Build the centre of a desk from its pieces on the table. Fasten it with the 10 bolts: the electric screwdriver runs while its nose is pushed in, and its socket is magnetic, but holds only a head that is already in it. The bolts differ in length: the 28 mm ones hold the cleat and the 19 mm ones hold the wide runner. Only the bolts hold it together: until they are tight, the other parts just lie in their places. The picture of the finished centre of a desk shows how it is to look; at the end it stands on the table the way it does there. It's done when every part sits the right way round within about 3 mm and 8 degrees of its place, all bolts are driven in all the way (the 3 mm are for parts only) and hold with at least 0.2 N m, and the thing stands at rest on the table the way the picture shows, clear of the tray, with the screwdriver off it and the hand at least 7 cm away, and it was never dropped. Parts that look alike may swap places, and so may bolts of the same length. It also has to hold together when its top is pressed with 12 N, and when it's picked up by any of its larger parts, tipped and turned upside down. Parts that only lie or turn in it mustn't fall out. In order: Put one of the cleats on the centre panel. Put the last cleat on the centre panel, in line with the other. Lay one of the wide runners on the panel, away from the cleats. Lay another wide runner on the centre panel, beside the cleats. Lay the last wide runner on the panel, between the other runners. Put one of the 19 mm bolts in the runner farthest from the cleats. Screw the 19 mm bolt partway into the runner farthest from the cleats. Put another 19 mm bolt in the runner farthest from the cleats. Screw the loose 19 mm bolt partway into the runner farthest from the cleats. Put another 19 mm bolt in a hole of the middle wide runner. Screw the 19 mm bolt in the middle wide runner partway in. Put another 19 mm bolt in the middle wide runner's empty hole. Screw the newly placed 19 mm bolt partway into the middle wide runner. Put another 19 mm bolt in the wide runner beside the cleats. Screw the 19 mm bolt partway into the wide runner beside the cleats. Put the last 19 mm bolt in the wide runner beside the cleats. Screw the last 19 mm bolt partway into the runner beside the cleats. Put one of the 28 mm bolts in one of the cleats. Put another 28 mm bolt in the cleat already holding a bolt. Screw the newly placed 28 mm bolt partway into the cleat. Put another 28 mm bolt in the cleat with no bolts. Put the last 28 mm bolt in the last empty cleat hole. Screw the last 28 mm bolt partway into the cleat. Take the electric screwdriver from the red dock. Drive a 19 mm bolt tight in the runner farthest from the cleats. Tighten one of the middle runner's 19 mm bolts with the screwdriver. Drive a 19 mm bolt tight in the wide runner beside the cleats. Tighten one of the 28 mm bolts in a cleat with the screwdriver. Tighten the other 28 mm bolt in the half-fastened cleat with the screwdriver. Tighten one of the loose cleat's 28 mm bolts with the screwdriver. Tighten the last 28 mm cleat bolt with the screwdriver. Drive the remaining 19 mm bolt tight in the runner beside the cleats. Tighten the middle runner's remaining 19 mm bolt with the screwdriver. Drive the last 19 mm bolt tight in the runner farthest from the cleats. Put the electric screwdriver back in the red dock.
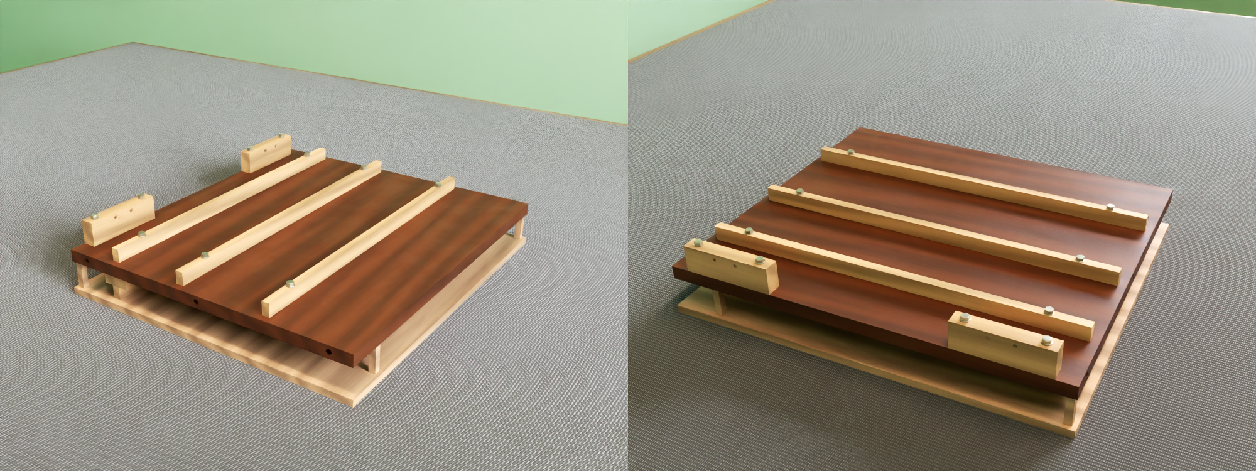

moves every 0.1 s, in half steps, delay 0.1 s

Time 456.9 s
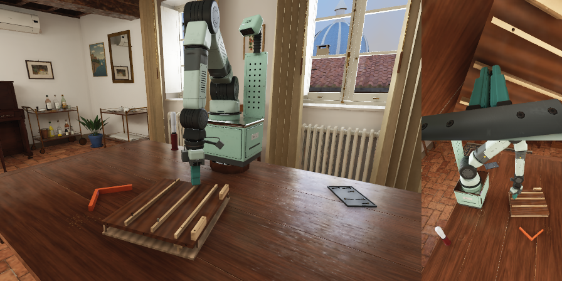C514 R482587440500600500515500401006e490448456

R501502502502592499500
R501502502500592500500
R501502502500592500500
R501502502500592500500
R501502502500590500500
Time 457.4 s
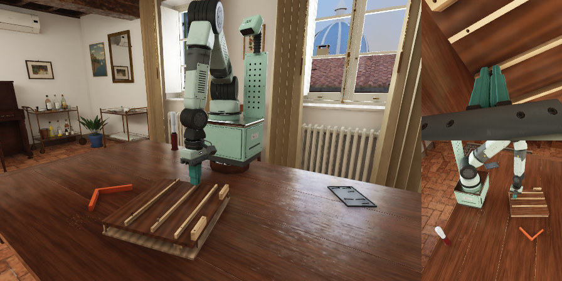C514 R482587440500600500433500426006e494448454

R501502502500592500500
R501502502502590499500
R501502502502592499500
R501502502500592500500
R501502502500592500500
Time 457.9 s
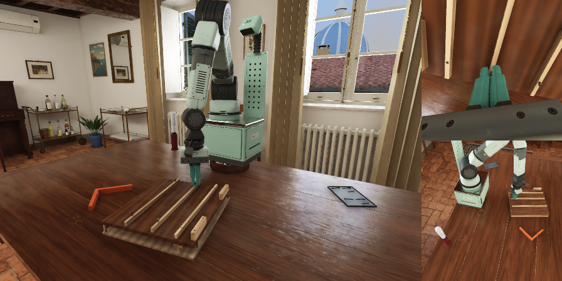C514 R482587440501600499400501503006e500449452

R500502500500592500500
R500502500502592499500
R500502500502594499500
R500502500501592502500
R500502500501586502500
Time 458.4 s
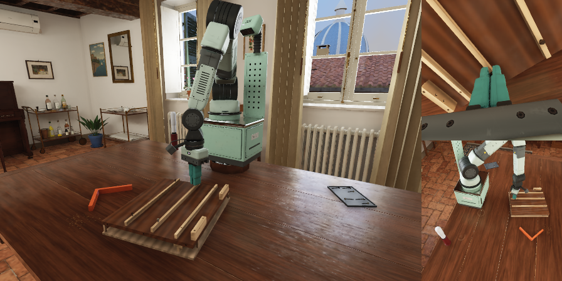C514 R483587440501600499438501579006e509452449

R500502500500556500500
R500502500500522500500
hold
hold
hold
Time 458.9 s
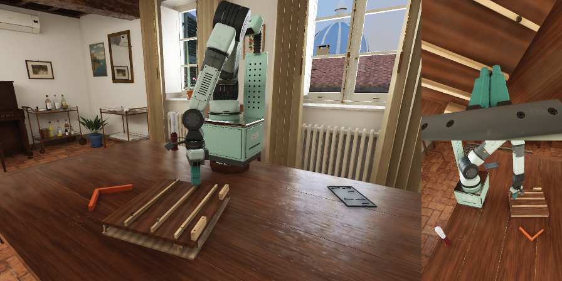C514 R483587440500600499477501597006e513453448

hold
hold
R500502500500498500515
R500502500500498500511
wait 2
R500500500
hold
R500498500500480500500
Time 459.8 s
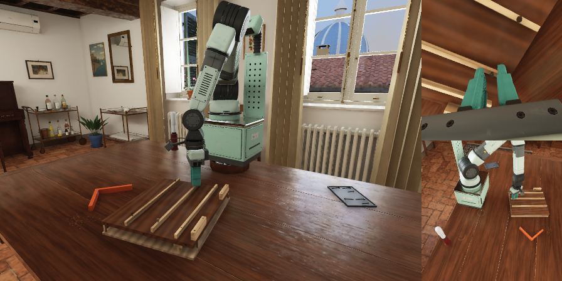C514 R483587440500600499477501597021e513453448

R500498500500438500500
R500498500500406500500
R500498500500396500500
R500500500500396500500
R500500500500396500500
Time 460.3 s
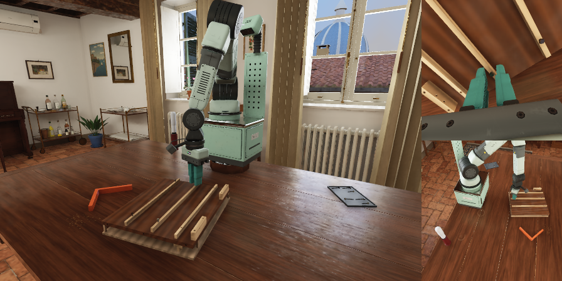C514 R483587440500600499425501566017e508451450

R500500500500394500500
R500500500500394500500
R500500500502394499500
R500500500502394499500
R502500499499396498500
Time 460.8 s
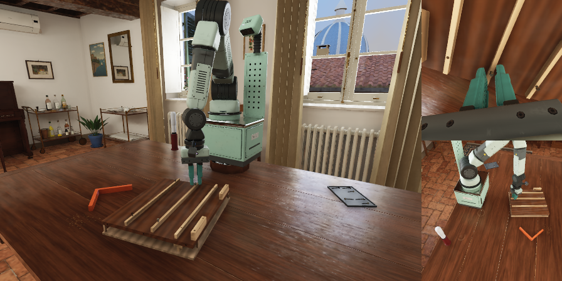C514 R482587440500600500404500473017e499449453

R500500500499396498500
R500500500500394500500
R500500500500394500500
R500500500500394500500
R500500500500398500500
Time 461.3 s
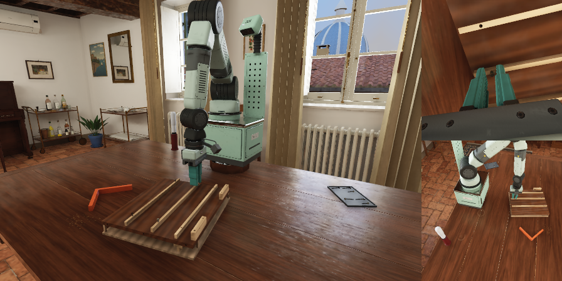C514 R482587440500600500471500404017e493448455

R500500500500394500500
R502500499500394500500
R500500500500396500500
R500500500500398500500
R500500500500396500500
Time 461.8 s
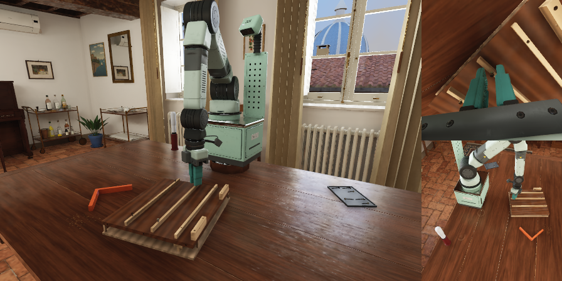C514 R482587440500600500565500424017e489448456

R500498500500394500500
R500498500500394500500
R500500500500396500500
R502502499500398500500
R500500500500396500500
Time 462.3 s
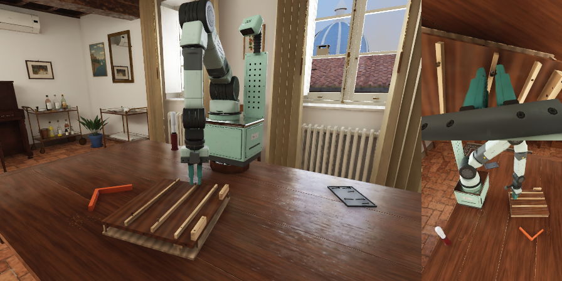C514 R483587440500600500599501513017e486448457

R500500500500394500500
R500500500500396500500
R500500500500416500500
R499500498500458500500
R500500500
